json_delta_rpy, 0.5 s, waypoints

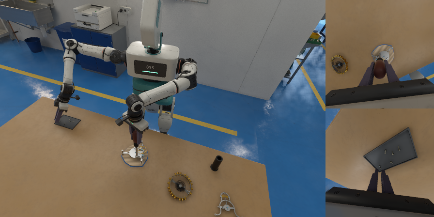R 371 -605 32, 31 -39 -87, 78 62 0, 12. L 553 6 203, 0 -1 -100, -52 -86 1, 35. Base. Camera 1089 166 954, -73 -5 -68, -13 99 7

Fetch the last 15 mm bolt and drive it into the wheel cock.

{"left": {"position": {"x": -0.2, "y": 0.0, "z": -6.0}, "grip": 0.20}}
